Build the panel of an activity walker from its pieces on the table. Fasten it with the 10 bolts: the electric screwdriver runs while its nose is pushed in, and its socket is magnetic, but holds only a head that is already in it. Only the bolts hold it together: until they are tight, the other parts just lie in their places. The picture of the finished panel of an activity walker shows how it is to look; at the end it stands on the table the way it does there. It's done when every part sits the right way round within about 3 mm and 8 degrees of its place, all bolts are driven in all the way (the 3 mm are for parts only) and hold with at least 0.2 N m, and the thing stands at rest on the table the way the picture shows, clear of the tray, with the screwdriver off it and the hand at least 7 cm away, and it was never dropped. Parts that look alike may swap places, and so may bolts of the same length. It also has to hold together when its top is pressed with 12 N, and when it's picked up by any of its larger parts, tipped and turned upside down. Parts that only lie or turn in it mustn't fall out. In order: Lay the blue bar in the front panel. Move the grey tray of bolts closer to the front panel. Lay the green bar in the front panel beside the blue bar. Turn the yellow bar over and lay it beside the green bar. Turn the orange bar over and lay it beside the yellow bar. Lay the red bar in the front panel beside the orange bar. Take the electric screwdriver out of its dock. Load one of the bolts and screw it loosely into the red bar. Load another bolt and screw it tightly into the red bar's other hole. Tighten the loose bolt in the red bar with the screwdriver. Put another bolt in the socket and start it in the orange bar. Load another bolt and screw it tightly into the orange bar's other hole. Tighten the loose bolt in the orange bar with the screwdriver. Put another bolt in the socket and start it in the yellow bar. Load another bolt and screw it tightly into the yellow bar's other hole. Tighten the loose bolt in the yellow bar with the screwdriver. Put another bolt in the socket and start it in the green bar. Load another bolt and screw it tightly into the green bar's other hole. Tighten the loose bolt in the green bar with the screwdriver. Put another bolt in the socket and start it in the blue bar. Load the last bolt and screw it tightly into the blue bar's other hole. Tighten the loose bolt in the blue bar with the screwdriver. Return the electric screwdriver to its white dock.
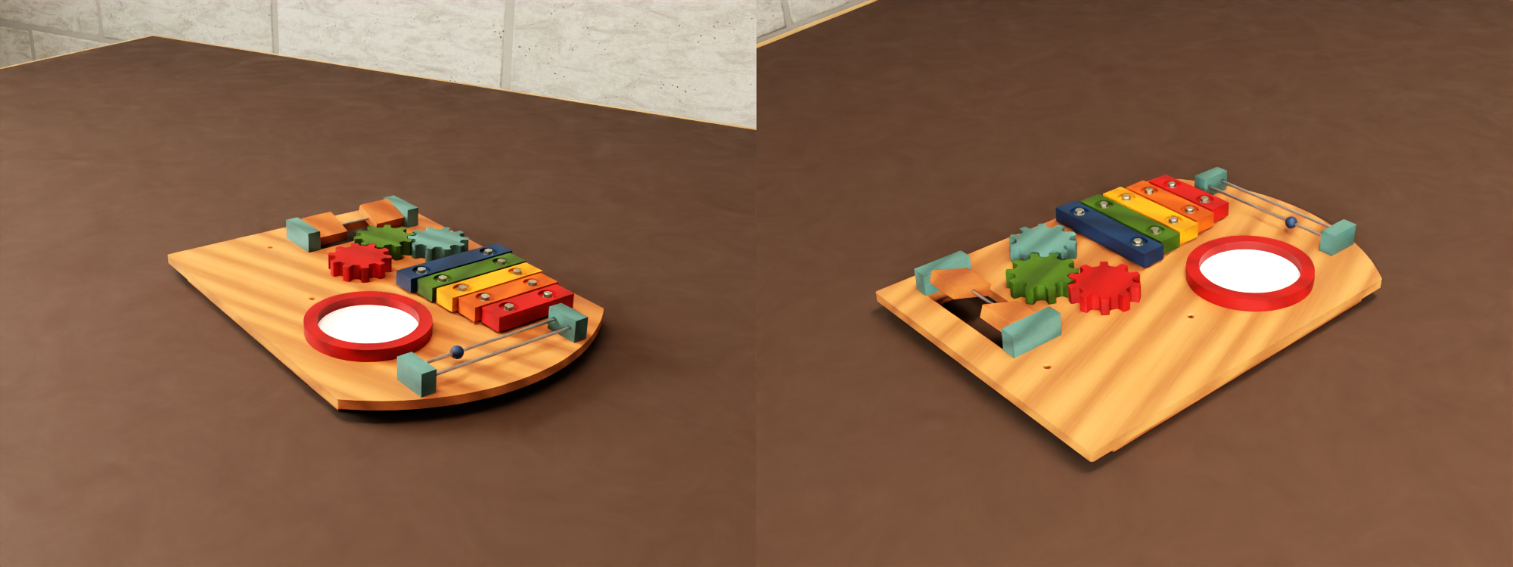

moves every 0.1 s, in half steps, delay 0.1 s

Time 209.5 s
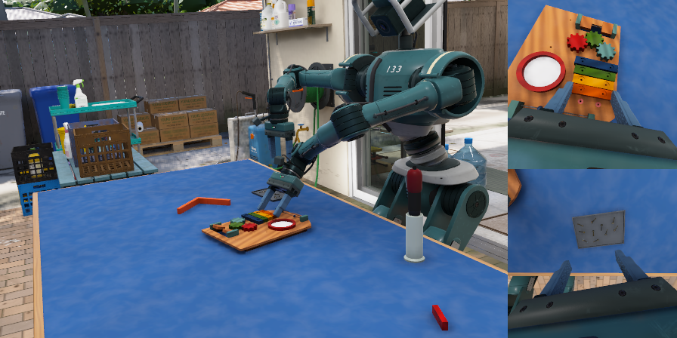C514 R518599687500600500441501581081e538534759 L503625618444572459441500581070e560554578

hold
hold
L500496500
L500480500
L500458500502496501500
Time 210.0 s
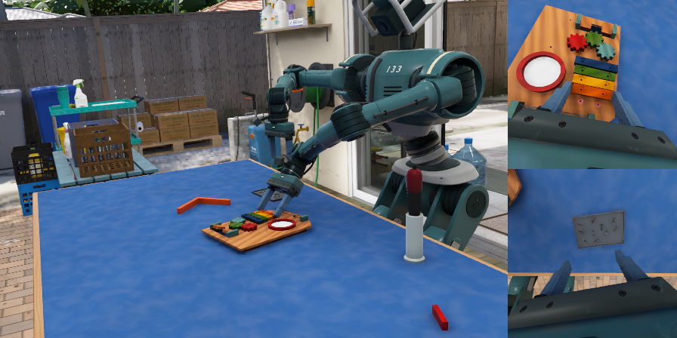C514 R518599687500600500441501581081e538534759 L503625618444572459441500581075e560554578

L501434498512488502504
L504426489521480503500
L515438458527472506500e513470436
Re500496500 L526464430529468505500
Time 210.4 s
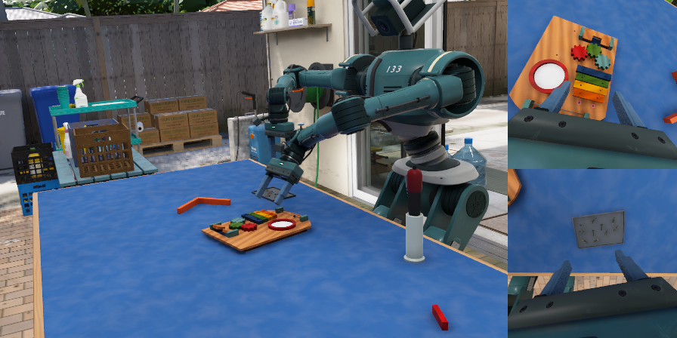C514 R518599687500600500441501581081e538534759 L503613617446574461435493576079e560548573

L536486408529466505500
L542498402528468504500
L544506403526468503500
L540502405526468503500
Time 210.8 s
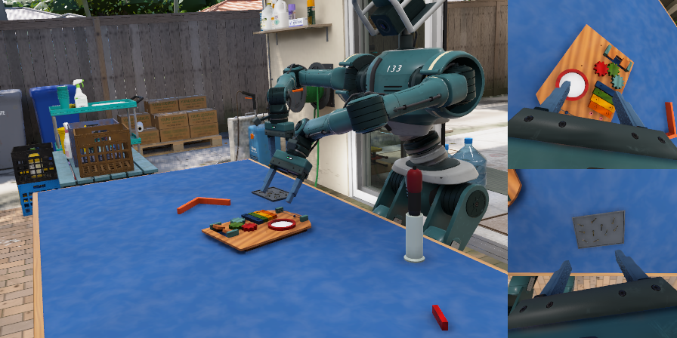C514 R518599687500600500441500580081e538533759 L511609600451580465421476556079e568546554

L540504405524466502500
L541504404524466502505
L541504404524468502500e579498430
L543504405522466501500
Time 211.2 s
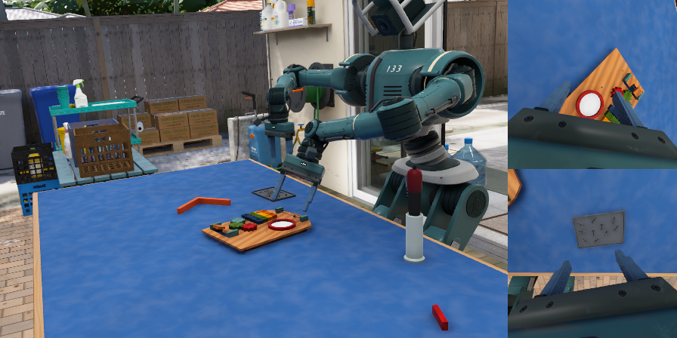C514 R518599687500600499441501581081e538533759 L519609581457585469411466531079e583548537

L543502405521466500500
L541502404522466501500
L540504401522466498500e588492458
L539506398522464498500
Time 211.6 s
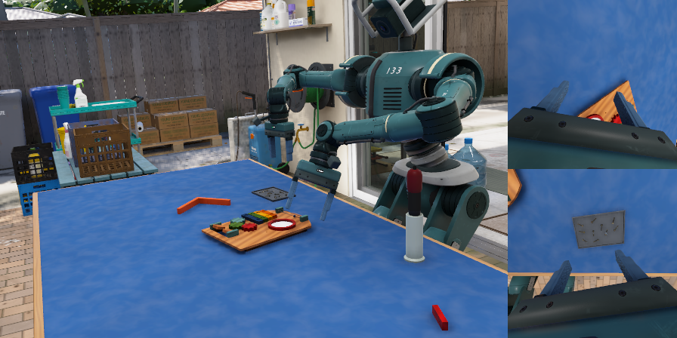C514 R518599687500600499441501581081e538534759 L528610561463589474407462502084e601548525

L540506401519464499500
L544508403519464499500
L540504405517464498500e563488485
L538504404517462498504
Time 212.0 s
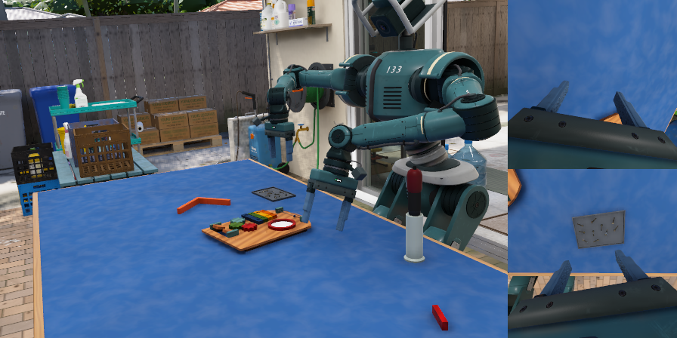C514 R518599687500600500441501581081e538534759 L537611541470593478410465473084e618546519

L540502405517462498500
L545500408518464496500
L552498408516462495500
L558498411515462495500
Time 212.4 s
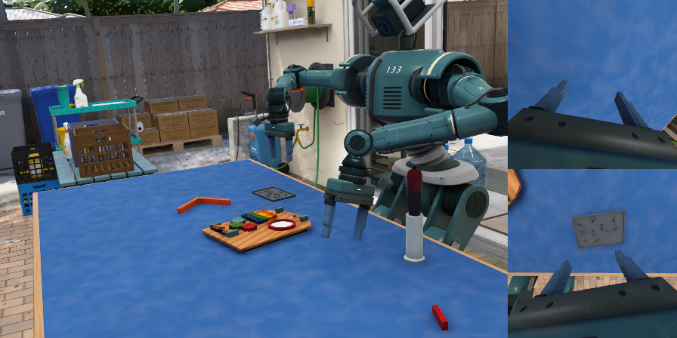C514 R518599687500600500441501581081e538534759 L545611521477596484421471446088e630544517

L563500414514462496500
L565500417514462496500
L567502418513462494500
L568502421513462494500
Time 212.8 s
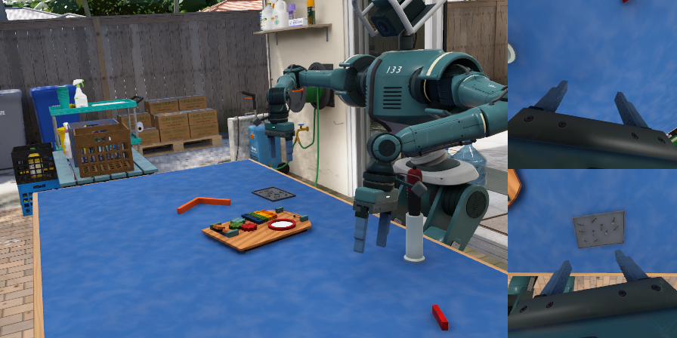C514 R518599687500600500441501581081e538534759 L558611503483598488438481424088e640543517

L569502419511462493500
L570500418511462493504
L570500418509462492500
L566504420508462493500e500494500
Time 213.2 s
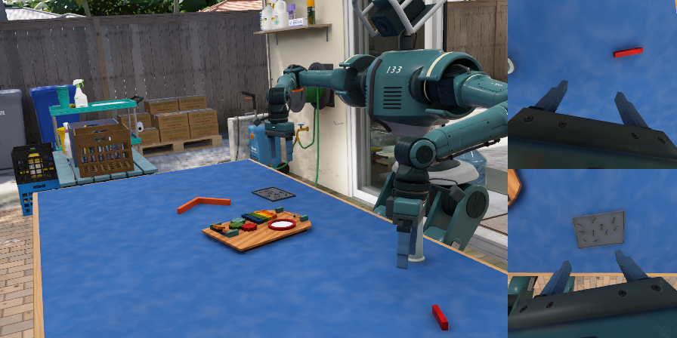C514 R518599687500600500441501581081e538534759 L572611487491599494461491408090e645542518

L563516425507462492500
L553530436507464492500
L534540453507470492500
L518536469503478495500
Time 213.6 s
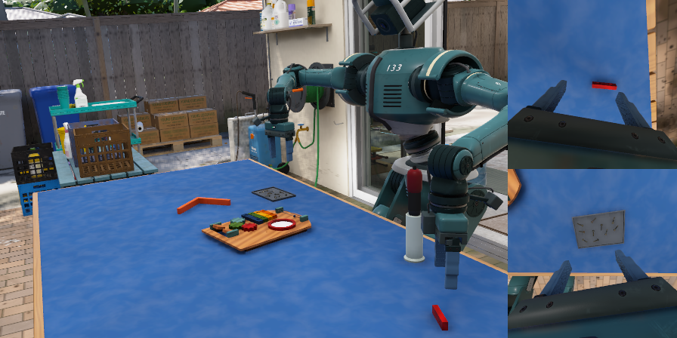C514 R518599687500600500441500581081e538533758 L585614471497600499487498401092e643542518

L506522485500490496503
L503508495
hold
L500500500499500502495
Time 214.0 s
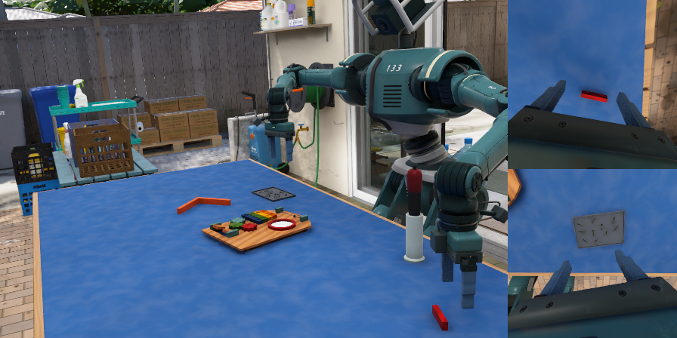C514 R518599687500600500441500581081e538533758 L587619467500600500497500400095e639545517

hold
L500500500500500500500
hold
hold
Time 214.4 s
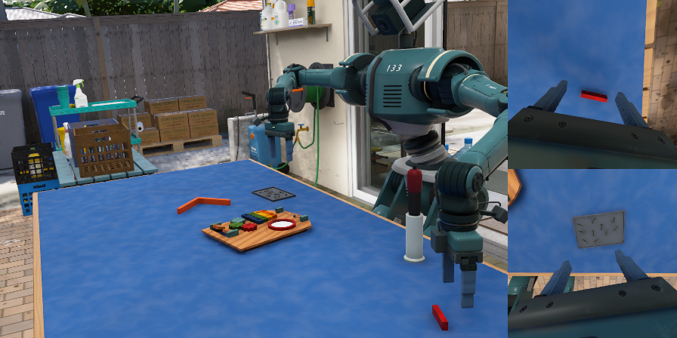C514 R518599687500600500441500581081e538533758 L587619467500600500497500400090e639545517

hold
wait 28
L498502499500500504503
L492506498501500519500
L488512498502500533494
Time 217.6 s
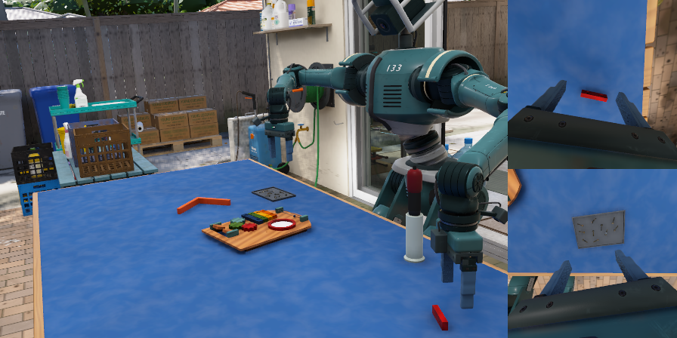C514 R518599687500600500441501581081e538533759 L587620467497600500497500400093e639545517

L486516497502502540500
L484514496503502543492
L482512495502502545500
L484512496502500545500
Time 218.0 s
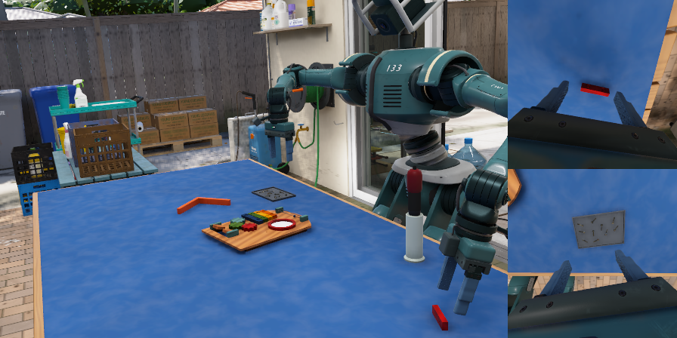C514 R518599687500600500441501581081e538533759 L584623466469595502496501400084e646545518

L484512496502500545500
L484512496502500545496
L484514496502500545500
L489516496501500539500
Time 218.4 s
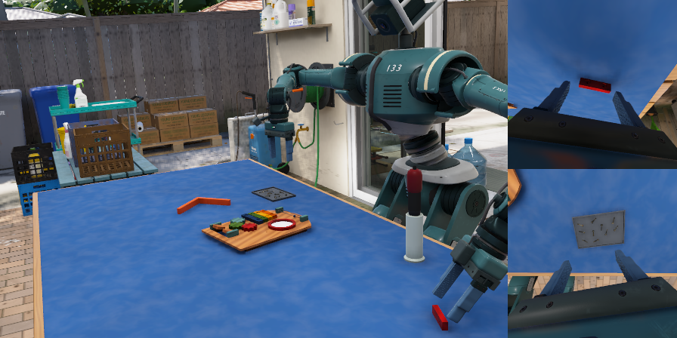C514 R518599687500600500441501581081e538533759 L581625465441580503495500400080e650547519

L492522498501500523500
L498522499501500510500
L497514501
hold
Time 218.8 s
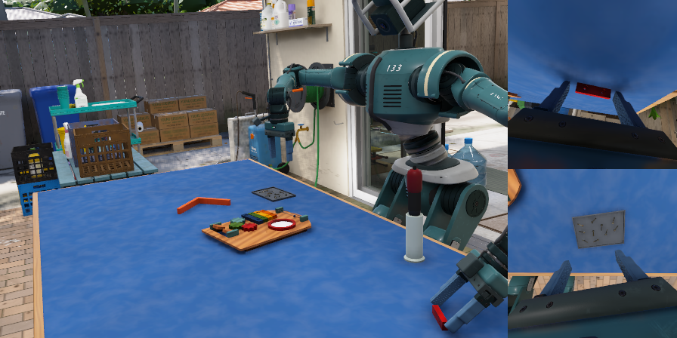C514 R518599687500600500441501581081e538533759 L580629465429571504495500400080e648553520

hold
hold
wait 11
L500500500500500500472
hold
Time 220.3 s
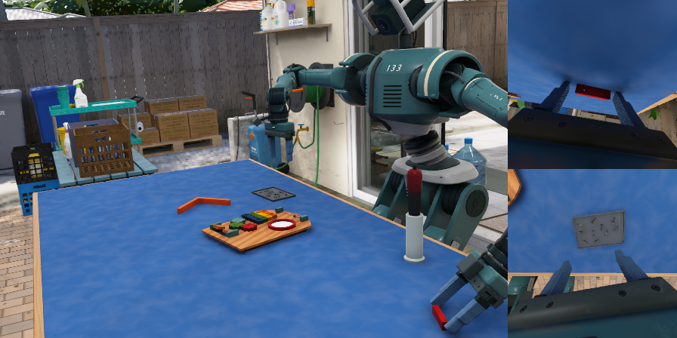C514 R518599687500600500441501581081e538533758 L579629465429571504495500400080e648553520

hold
hold
hold
hold
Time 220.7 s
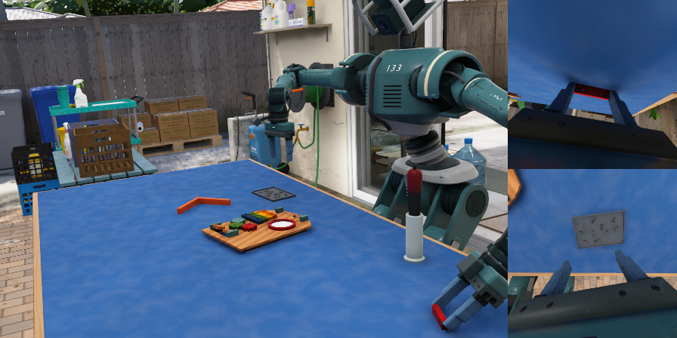C514 R518599687500600500441501581081e538533758 L579629465429571504495500400062e648553520

L499492502499504497500
L500472504499512493500
L498448508498520487500
L495432513497526485500
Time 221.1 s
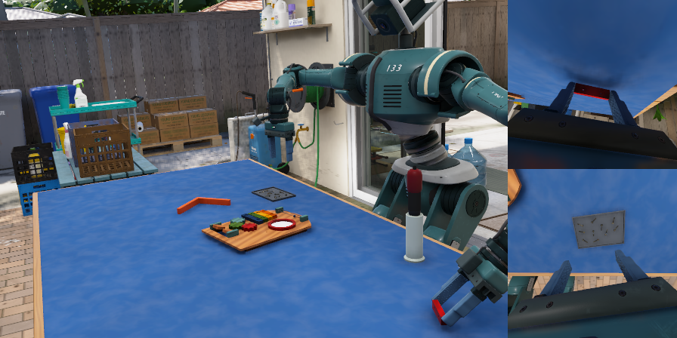C514 R518599687500600500441500581081e538533759 L579626465432573507490500401062e648552520

L490434526495532481500
L477448549495538476500
L466466568493540475500
L453484583491540476500
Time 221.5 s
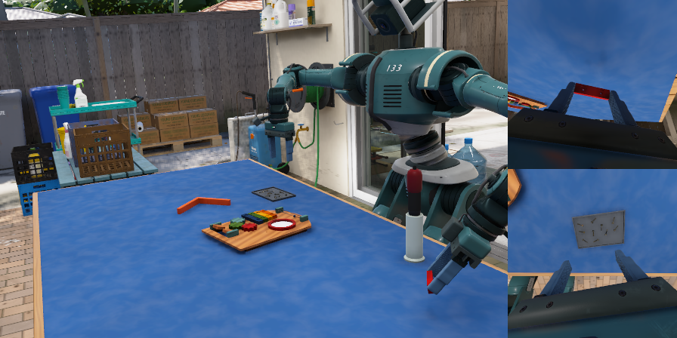C514 R518599687500600500441500581081e538533758 L576613473447582519466500406062e648546519

L450498589490540478500
L445504593489538480500
L446504591486538480500
L446500591486538480500
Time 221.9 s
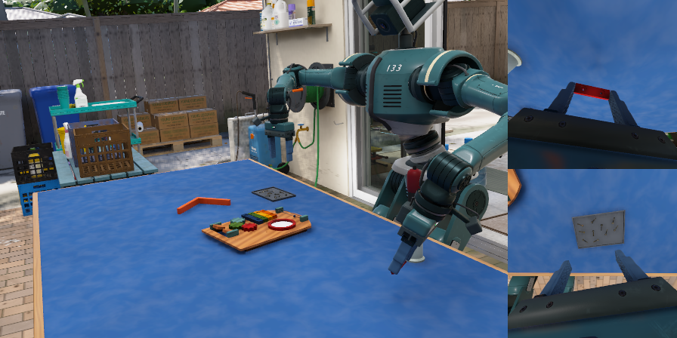C514 R518599687500600500441500581081e538533758 L565613491467591524442500419062e645545518

L447498589485538482500
L446500587484538484500e444502498
L448502588481538485500
L451502587480538486500
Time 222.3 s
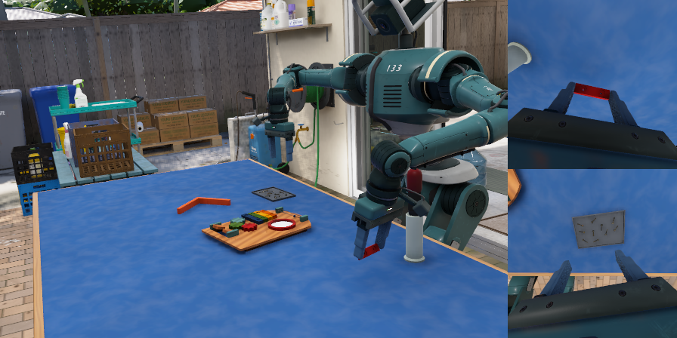C514 R518599687500600500441500581081e538533758 L554613509485597520422500438062e635546517

L457504588479538488500
L460504587479538488500
L462502591478538490500
L464500592477538492500
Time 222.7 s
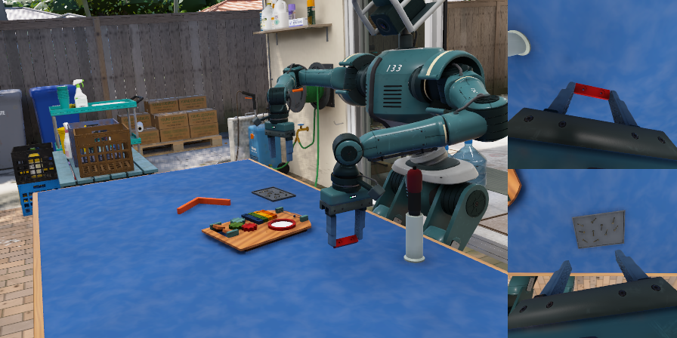C514 R518599687500600500441500581081e538533758 L545614527498600507408500462062e622547518

L468500592476538493500
L469498595477538496500e427498523
L467496594477538496500
L464496597476538498500
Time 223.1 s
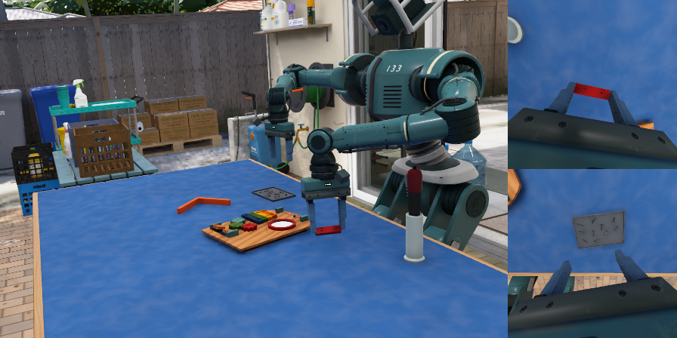C514 R518599687500600500441500581081e538533758 L539614547501599489401500488062e607548522

L460498599477538501500
L462500600476538502500
L464500599477538503500
L464498597476538505500
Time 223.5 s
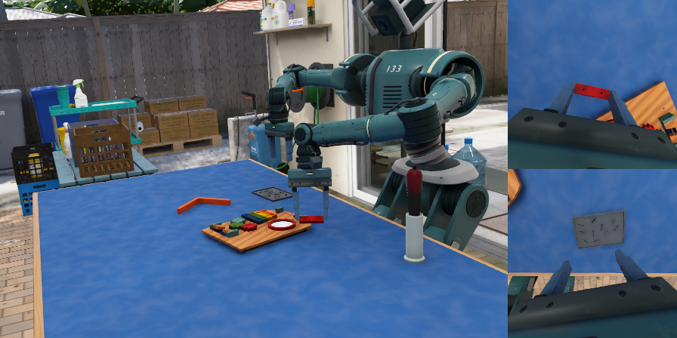C514 R518599687500600500441500581081e538533759 L530613567496596472401501516062e590549531

L460496595477538508500
L457496595479538509500
L459494596478538510500e437492579
L462494600479538513500
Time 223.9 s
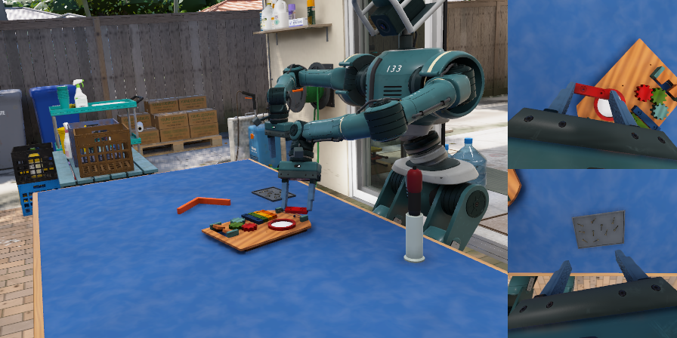C514 R518599687500600500441500581081e538533759 L522612586482590460409501542062e575549546

L461496602480538514500
L460502599480538514500
L459508596482538515500
L463516589484536516500
